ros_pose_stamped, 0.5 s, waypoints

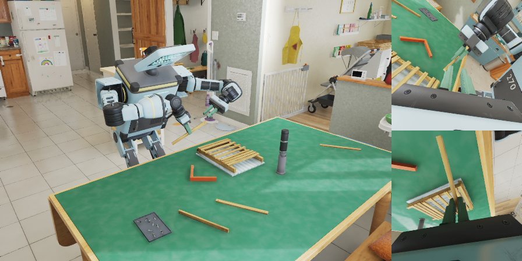R 461 21 164, 8 43 -90, -97 24 3, 6. L 468 144 242, 1 -91 -42, -91 -18 38, 18. Base. Camera 1713 -932 804, -72 58 -37, 63 78 0
right_pose: {position: {x: 0.4609, y: 0.0212, z: 0.1641}, orientation: {x: -0.600, y: 0.768, z: 0.149, w: 0.167}}
right_gripper: {position: 0.0065}
left_pose: {position: {x: 0.4681, y: 0.1442, z: 0.2417}, orientation: {x: 0.712, y: -0.451, z: 0.291, w: 0.453}}
left_gripper: {position: 0.0184}
base: {forward: 0.0000, left: 0.0000, turn_left: 0.000}

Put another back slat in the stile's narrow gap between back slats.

right_pose: {position: {x: 0.4348, y: 0.0667, z: 0.1656}, orientation: {x: -0.223, y: 0.936, z: 0.165, w: 0.218}}
right_gripper: {position: 0.0000}
left_pose: {position: {x: 0.4676, y: 0.1694, z: 0.2316}, orientation: {x: 0.809, y: -0.245, z: 0.160, w: 0.510}}
left_gripper: {position: 0.0104}
